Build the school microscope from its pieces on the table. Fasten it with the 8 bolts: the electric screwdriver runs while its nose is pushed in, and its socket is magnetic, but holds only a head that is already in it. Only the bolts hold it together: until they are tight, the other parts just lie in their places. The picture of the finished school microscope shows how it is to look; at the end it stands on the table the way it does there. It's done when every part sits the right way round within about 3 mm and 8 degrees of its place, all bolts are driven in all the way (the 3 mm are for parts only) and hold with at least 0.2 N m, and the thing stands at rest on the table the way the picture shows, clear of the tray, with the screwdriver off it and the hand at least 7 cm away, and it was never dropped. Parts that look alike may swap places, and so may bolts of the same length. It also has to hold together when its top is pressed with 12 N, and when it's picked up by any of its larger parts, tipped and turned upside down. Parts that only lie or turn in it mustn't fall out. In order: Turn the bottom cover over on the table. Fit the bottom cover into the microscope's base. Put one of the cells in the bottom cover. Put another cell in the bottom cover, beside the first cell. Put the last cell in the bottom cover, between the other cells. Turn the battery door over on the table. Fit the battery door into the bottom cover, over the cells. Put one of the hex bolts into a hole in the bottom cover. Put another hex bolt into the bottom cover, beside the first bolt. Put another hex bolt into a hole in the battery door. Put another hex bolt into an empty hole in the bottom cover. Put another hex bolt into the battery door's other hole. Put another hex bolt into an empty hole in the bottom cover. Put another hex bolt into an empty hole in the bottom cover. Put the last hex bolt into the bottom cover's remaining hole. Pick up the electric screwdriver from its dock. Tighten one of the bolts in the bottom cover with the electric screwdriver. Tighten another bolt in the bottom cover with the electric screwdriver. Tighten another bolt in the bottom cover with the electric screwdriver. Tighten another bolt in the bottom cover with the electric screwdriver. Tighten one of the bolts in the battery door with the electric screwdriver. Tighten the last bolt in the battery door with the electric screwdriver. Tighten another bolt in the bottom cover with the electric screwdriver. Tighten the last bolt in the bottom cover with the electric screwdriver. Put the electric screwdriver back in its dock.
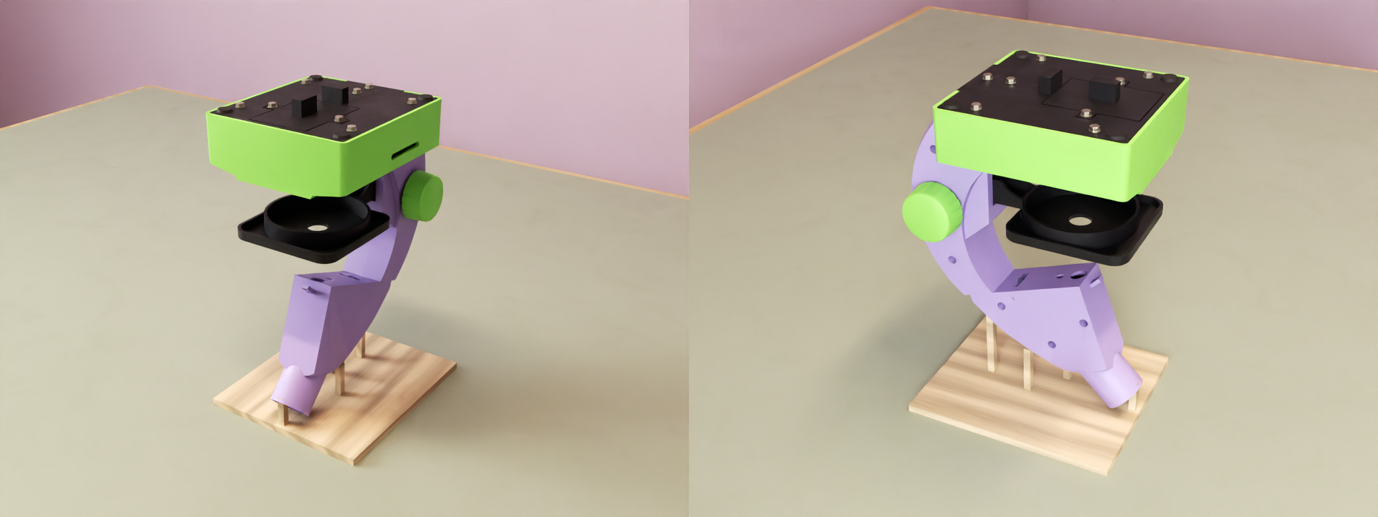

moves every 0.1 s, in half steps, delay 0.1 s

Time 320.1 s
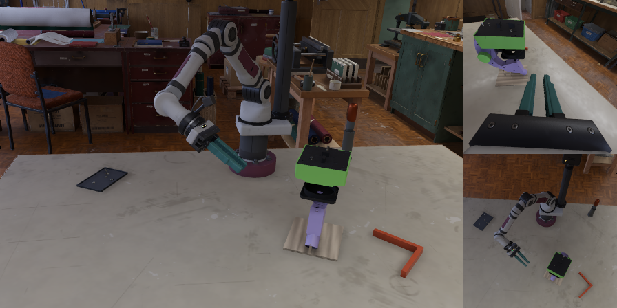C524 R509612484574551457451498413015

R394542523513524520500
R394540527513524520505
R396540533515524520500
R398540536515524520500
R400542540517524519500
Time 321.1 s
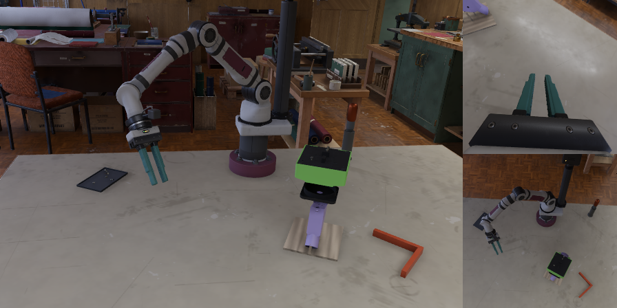C524 R456632501534580451420497439020

R412540569519524513500
R418540571521522513500
R419540575523522512500
R423538578522522510500
R427536582522524510500
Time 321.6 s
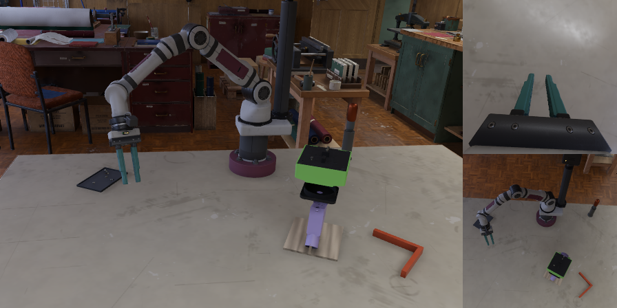C524 R434642518516590460410497456024

R430536585522522510500
R434536588523522507500
R437538591522522506504
R441536594522524506500
R444536597524522505500
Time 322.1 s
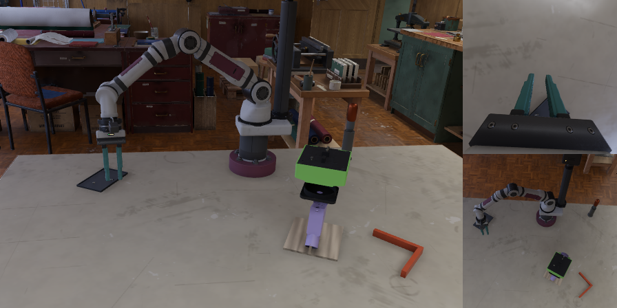C524 R416651540504597475404497474027

R450536599524522505500
R456534598523522503500
R465530590521520502500
R471528578518516501500
R478522560514512502503
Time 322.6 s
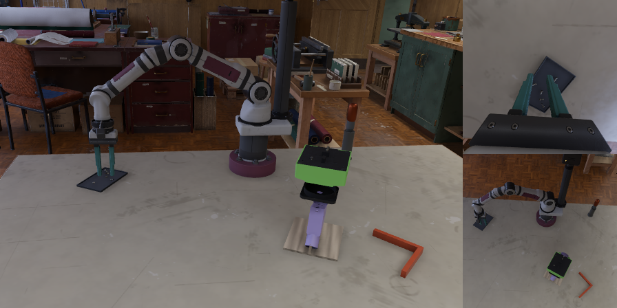C524 R403660564499600493400498492028

R487514541512508501500
R494506520507504501495
hold
hold
R500500500500500500505
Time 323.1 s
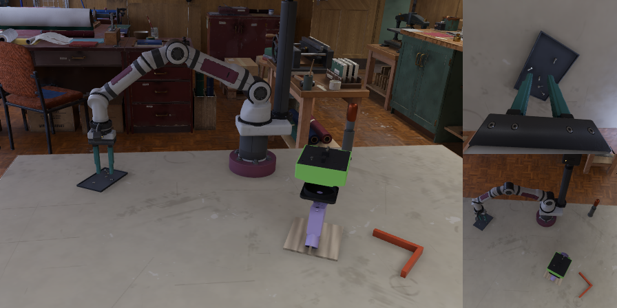C524 R400663574498600500400498498031

hold
hold
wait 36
R500502500500500500493
R500508500500502500500
R500514500500504500493
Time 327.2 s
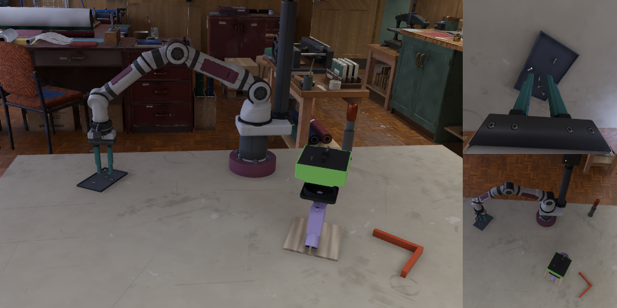C524 R400663574498600500400498498021

R500520500501506497500
R501522502
R500518500500502500500
R500512500
R500506500
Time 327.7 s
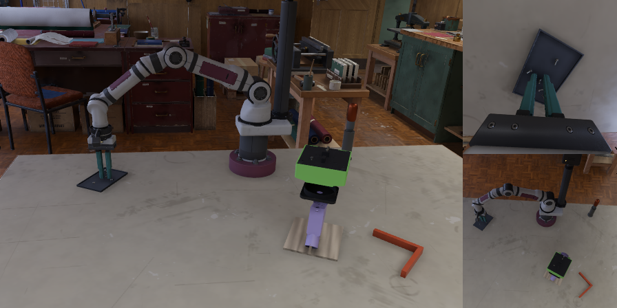C524 R400668574499600501400499502014

hold
R498502501500500500486
hold
hold
hold
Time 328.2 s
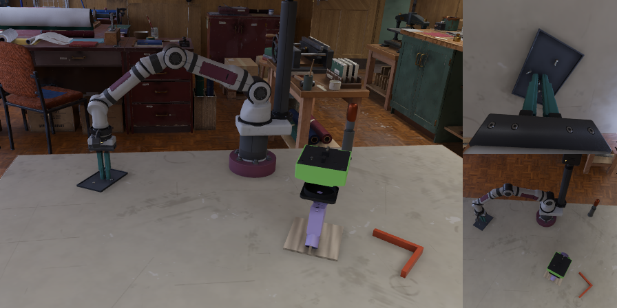C524 R400668574499600500400499502007

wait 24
R500500500
R500494500
R501486497
R506476489498498501500
R510470474494494501500
R517464453489490500500
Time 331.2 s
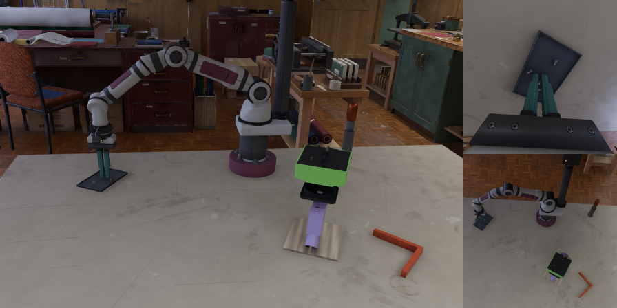C524 R400666573498600500400498501006

R525462437486486498500
R533462420482482499500
R540462408479480498500
R547464403477478497500
R551464403476478495500
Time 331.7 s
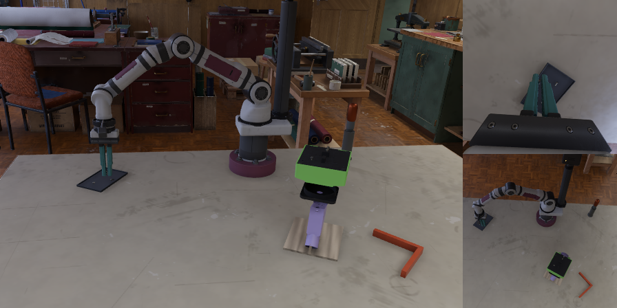C524 R407656556499599488401498489006

R555464406476478495500
R560464408478478494500
R563464411477476493500
R567462414477476493500
R570462417476476491500
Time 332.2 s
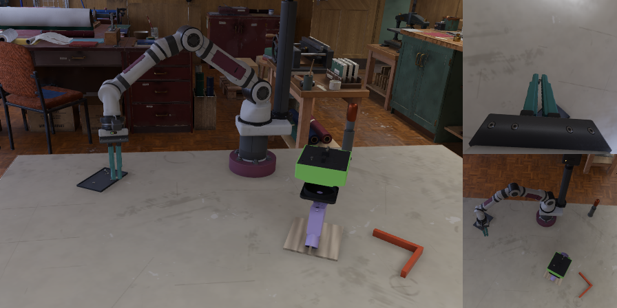C524 R422647532507595470405497470006

R574462419478478490500
R577462422477478488500
R581462427477478488500
R585462430479476487500
R587460433479476487500
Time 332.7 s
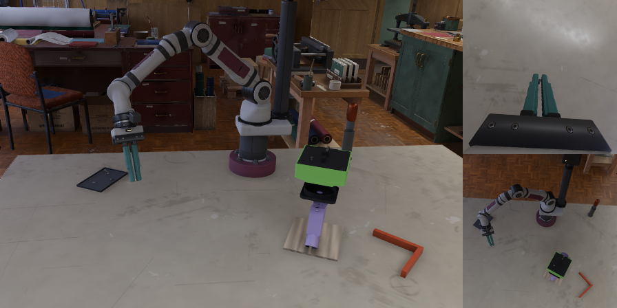C524 R441637512521587456412497452006

R588460437481476487500
R591460443480476485500
R594458445482476484500
R596458451481476482500
R600460454483476481500
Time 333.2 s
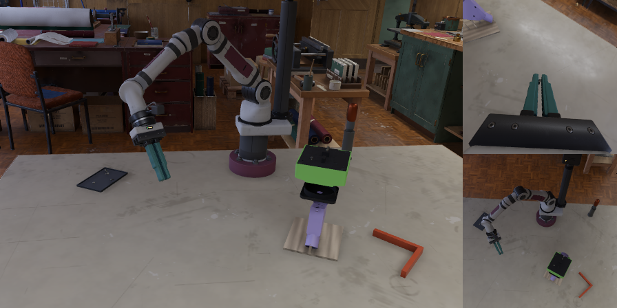C524 R465627496540576449424497436006

R602460459483476481500
R602460464483476481500
R603460470485476480500
R605458476487476480500
R607458479487476480500
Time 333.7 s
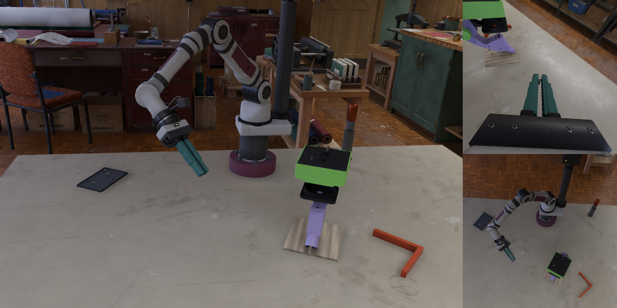C524 R491616487561562450438498422006

R607458486486476478500
R607458490488474477500
R607458494490474476500
R607460499491474475500
R606460503491476475500
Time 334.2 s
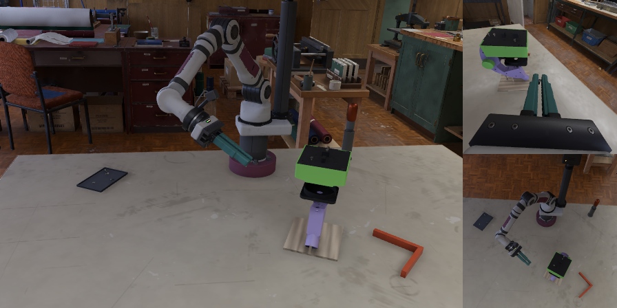C524 R518605484580545460456499410006

R604464509492476477500
R597472512493478479500
R582482512496480480500
R561494510497484484500
R543502507498488490500
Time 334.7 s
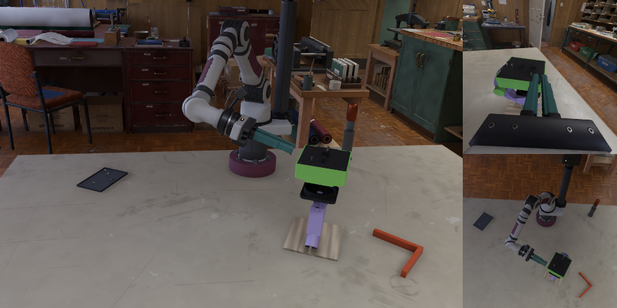C524 R543597486593527475474500404006

R522508506499494494500
R508508503
hold
R500502500
hold
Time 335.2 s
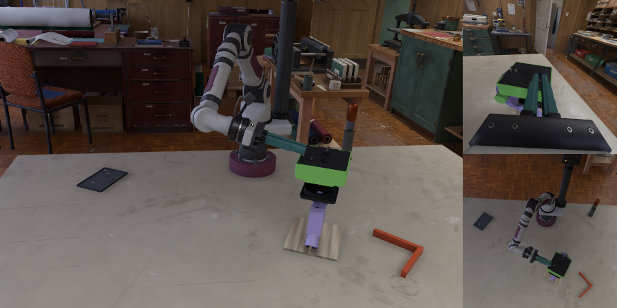C524 R549598488595522479479500402006

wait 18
R501504497
R500508496
R500510496498500501500
R499510498
R499510498
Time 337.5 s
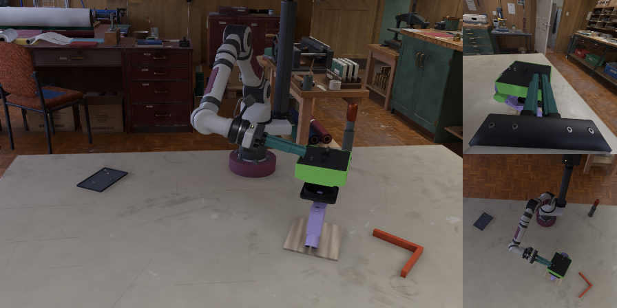C524 R549599487595522479479500402006

R499508498
R500508500
R500508500
R500508500
hold
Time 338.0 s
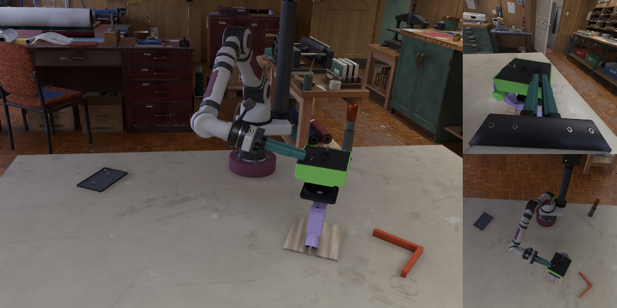C524 R549601487595522479479500402006

hold
hold
hold
R500500500500500500515
R500500500500500500504
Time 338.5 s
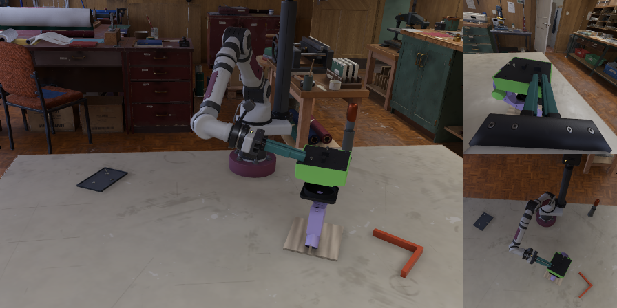C524 R549602487595522479479500402006

hold
hold
hold
hold
hold
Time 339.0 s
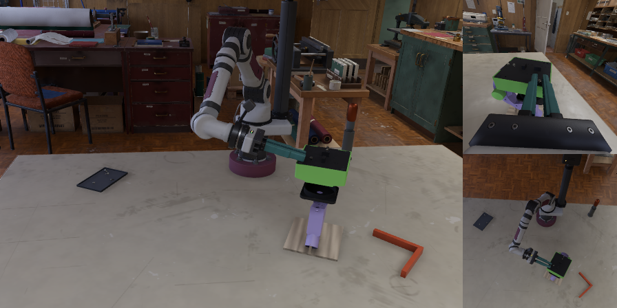C524 R549602487595522479479500402010

hold
hold
hold
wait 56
R500498500
R500494500
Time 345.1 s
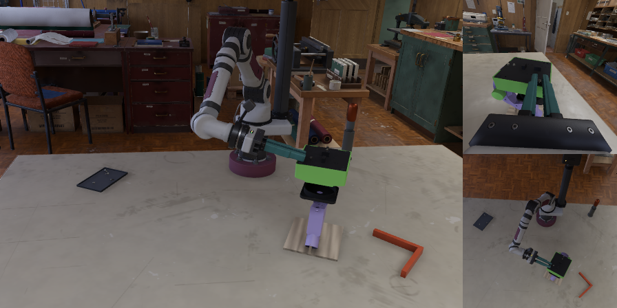C524 R549602487595522479479500402010

R500490500
R498482501
R491476500499502503500
R474480496494504507500
R455490492490508513500
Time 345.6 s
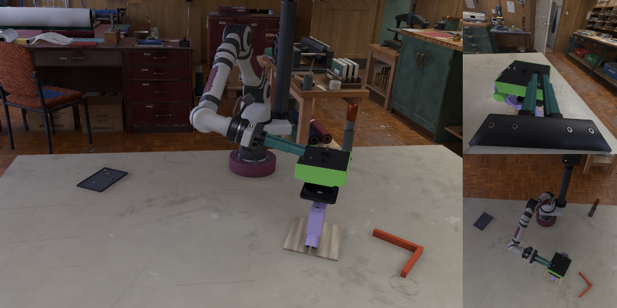C524 R548598487595523478478499402010

R432506489487510519500
R415522490484512524500
R400534492483514527500
R395540494484516529505
R394542498486514532500
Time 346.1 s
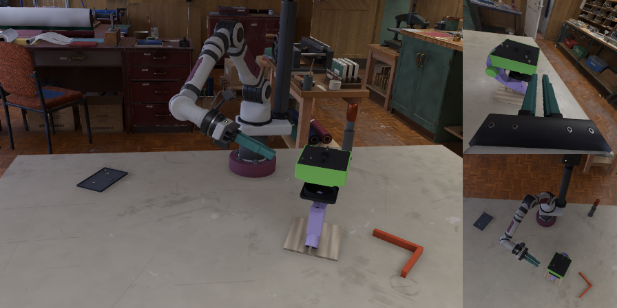C524 R528602484587536465470481406010

R393542506487514534503
R393540510489512533500
R393540514490512533500
R393540519493510534500
R393540525496508535500
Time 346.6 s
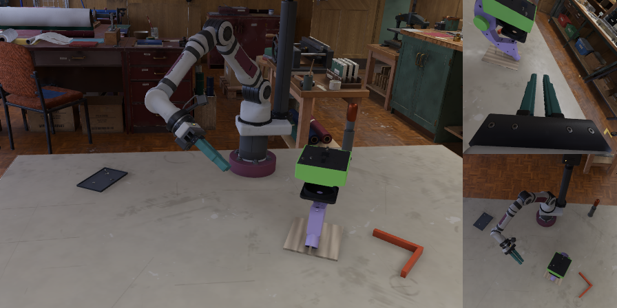C524 R500613486570553452468463413013

R395542529497508534500
R396542533499508533504
R397542539501506532500
R399542544501506532505
R402542550503506531500
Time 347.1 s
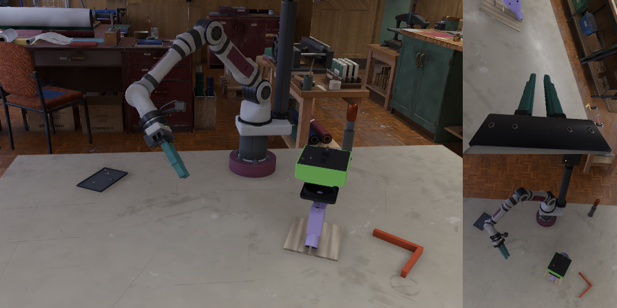C524 R473624494550569447475453415018

R406540555507504532500
R408540558509502531500
R408540560510502528500
R411538566511502526500
R415538570513502525503
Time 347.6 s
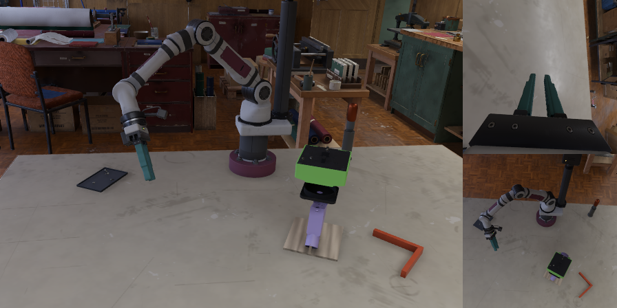C524 R449634508530581450485452413018

R418540578515500524500
R422540580517500523504
R427538582519500522500
R431538587520500520505
R435538590519498518500
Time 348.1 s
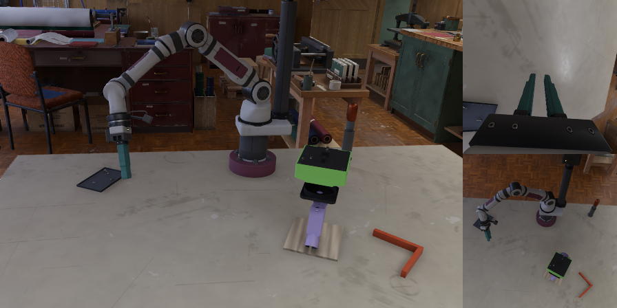C524 R428644528513591461493461408018

R436538592520498515507
R441538594522498514500
R447536598523498512500
R452536600522496510500
R454534599523496507500
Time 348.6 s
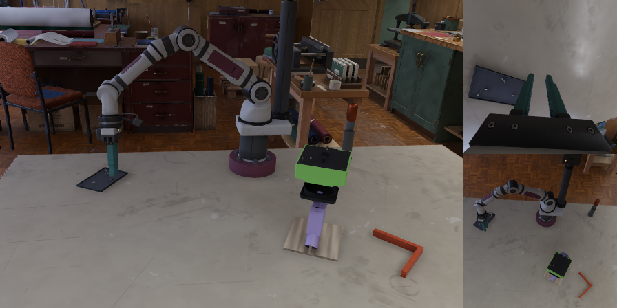C524 R413653553503597477498477403025

R458534599525496507500
R463534599524498505500
R470530592521498504500
R477524576518498501500
R483518556513498501500
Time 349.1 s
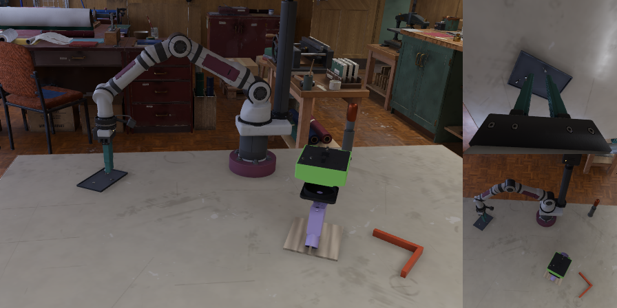C524 R403661577500600494502494400025

R490514537509498500500
R495506518
hold
hold
hold
hold
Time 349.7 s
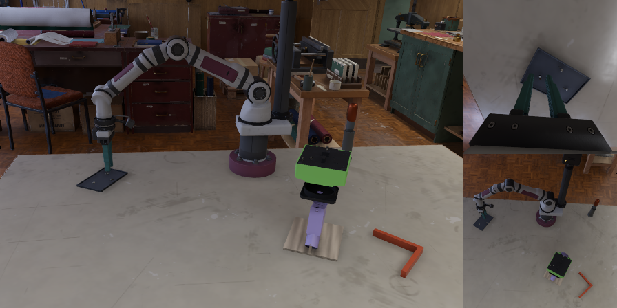C524 R401663584500600499503499400025

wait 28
R500504500500500500494
R502510499
R501518497500500500488
R501522497
R500522500
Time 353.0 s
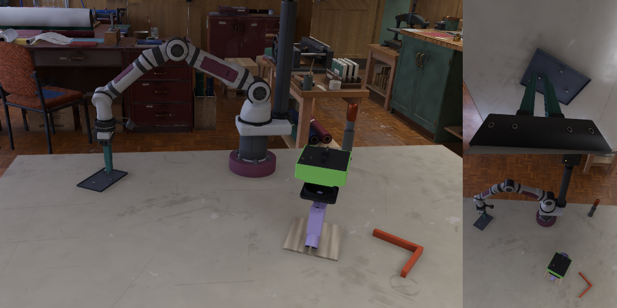C524 R402665583500600499503499400013

R500514500
R500508500
hold
hold
R500500500502500499487
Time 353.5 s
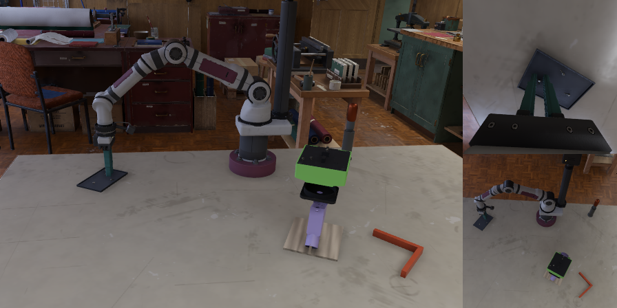C524 R402668583500600499503499400013

hold
hold
hold
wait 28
R500498500
R500494500
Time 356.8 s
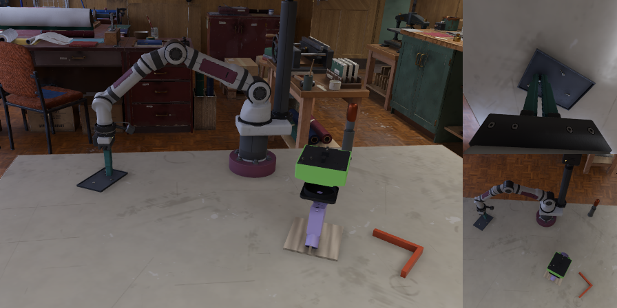C524 R402668583500600500503500400006

R501486497
R503476488501494502500
R506468473502484505500
R508464453505472507500
R515464434508462508500
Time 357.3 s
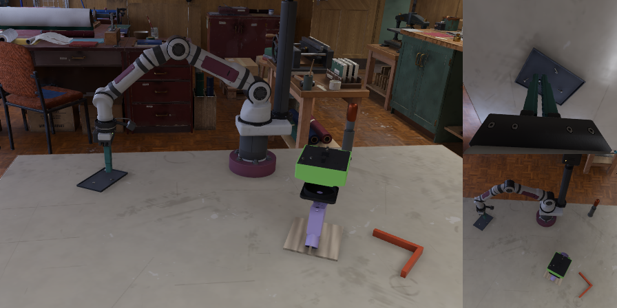C524 R402663580497600501510501401006

R523466418509452511500
R527466407511444515500
R532468403513442514500
R534468404512442512500
R539468404512442512500
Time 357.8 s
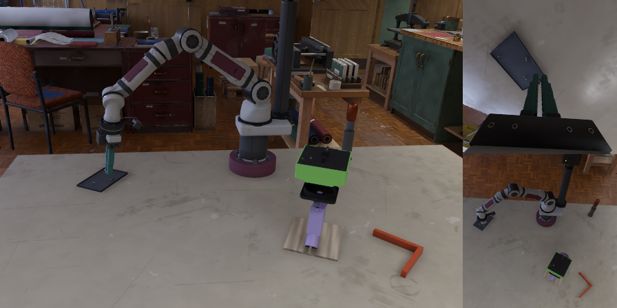C524 R408654558484598507552515416006

R544466406513442514500
R547466409513444514500
R551466412513444514500
R556466414514444516500
R559464415514444516500
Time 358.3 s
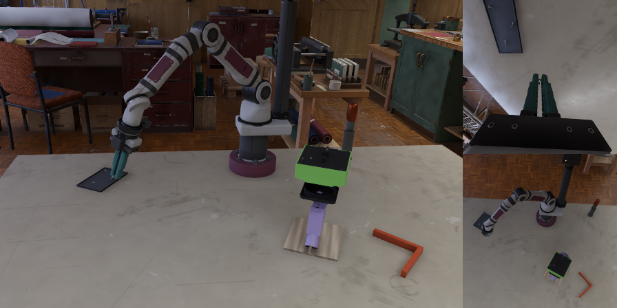C524 R419645534467594507583532454006

R560464419514444516500
R564466422515444515500
R569468424516444517500
R572466425516446517500
R576466429515446520500
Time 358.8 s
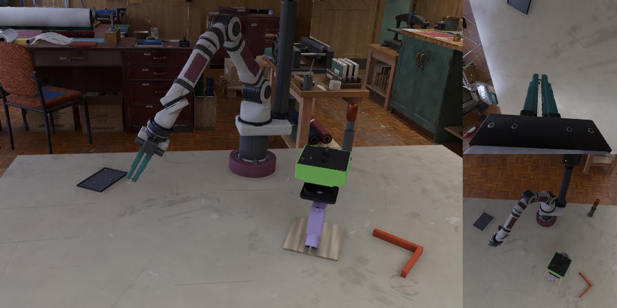C524 R435636514451587499587549504006

R579466432515446520500
R581466436515448520500
R583464440518450521500
R584464443516450521500
R588466446516450521500
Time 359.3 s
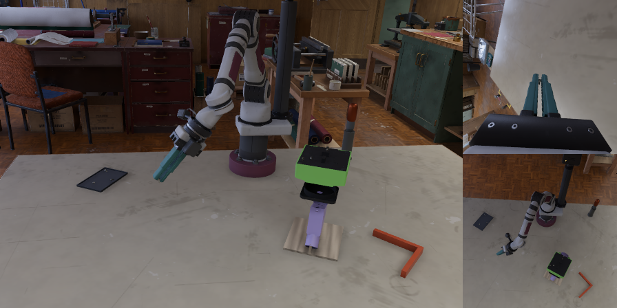C524 R456626496439578486565559548006

R591466449515450524500
R593466453516450526500
R595466458516450526500
R597466462516452526500
R601464466515454528500
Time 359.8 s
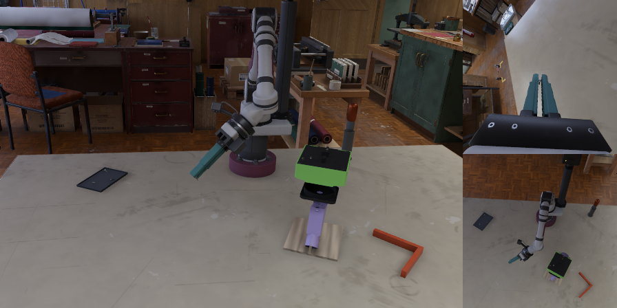C524 R480616483433566467523561576006

R603462470513454529500
R602464475513456529500
R602464479514456531500
R604466483512456532500
R604466487510458533500
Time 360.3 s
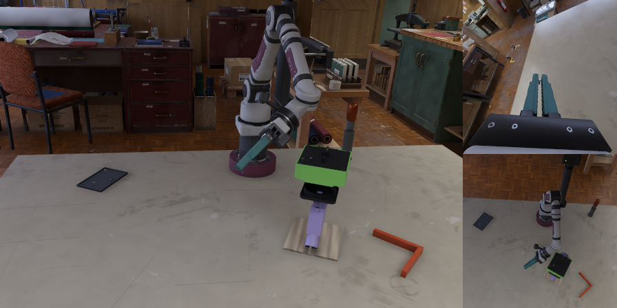C524 R507606476433553447475550583006

R603466492508460534500
R605464495509460535500
R605466500507460536500
R605470504505462537500
R605474510504462538500
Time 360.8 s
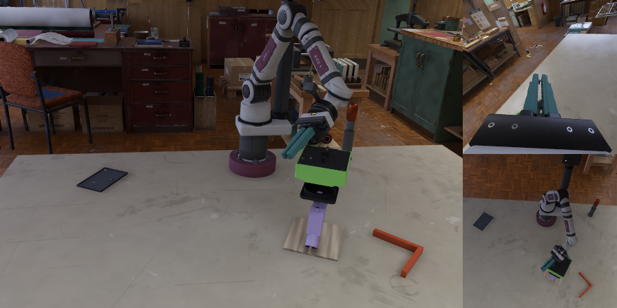C524 R535597475442538428434530569006

R605480515504464538500
R598492518503468536500
R584504518502474530500
R563514514502480523500
R541518508500486515500
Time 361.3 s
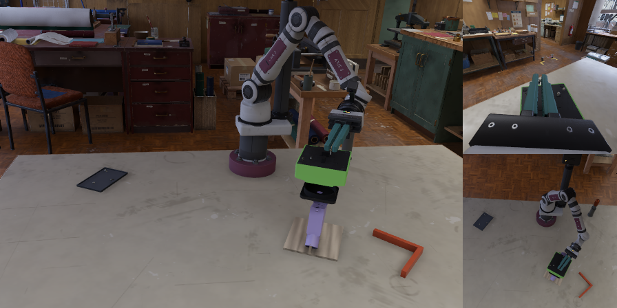C524 R561594479454523414412505548006

R519516505
R507512501499498503500
hold
hold
hold
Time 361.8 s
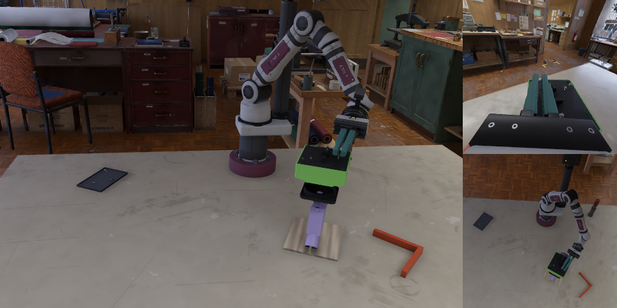C524 R565597480457520412410500544006

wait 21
R499504503
R497508503
R495510504502498499500
R495508504
R497508503
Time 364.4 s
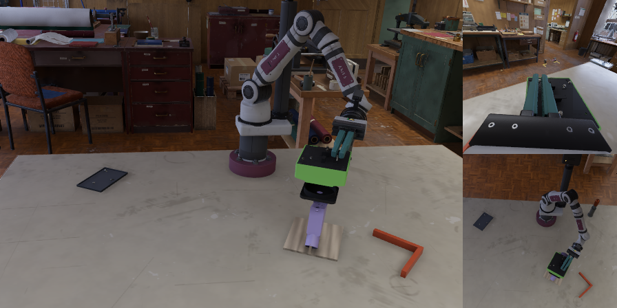C524 R564598480458521412410500543006

R499508503501502502500
R500510500
R500508500500500500500
R500508500
R500508500
